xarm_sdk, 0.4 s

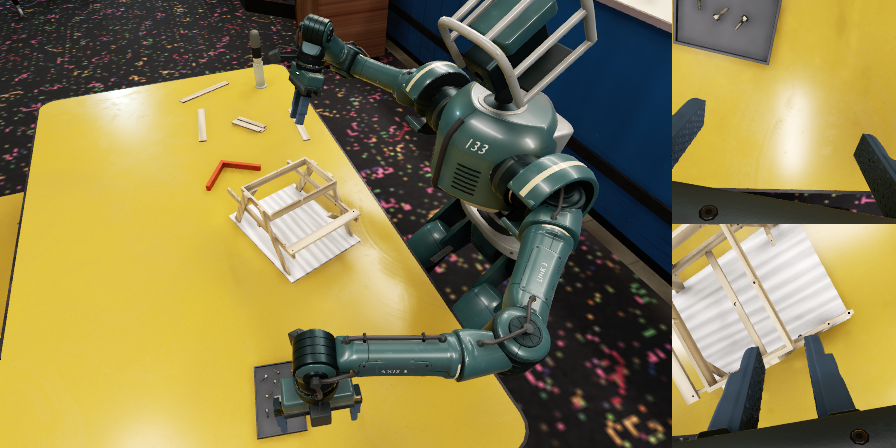R 391 -303 279, 33 12 -94, 2 -99 -12, 31. L 576 360 104, 0 1 -100, -98 20 0, 110. Base. Camera 664 664 885, -26 -66 -70, -93 36 0
right.set_servo_cartesian([390.6, -303.4, 278.6, -172.5, -19.1, -1.2])
right.set_gripper_position(236)
left.set_servo_cartesian([576.1, 360.2, 104.0, 179.9, 0.4, -101.4])
left.set_gripper_position(850)
base.move(0.0, 0.0, 0.0)

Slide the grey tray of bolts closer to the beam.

right.set_servo_cartesian([390.8, -303.7, 278.1, -172.5, -19.0, -1.2])
left.set_servo_cartesian([576.3, 360.1, 103.8, 179.9, 0.4, -101.5])
base.move(32.0, -32.8, 0.0)
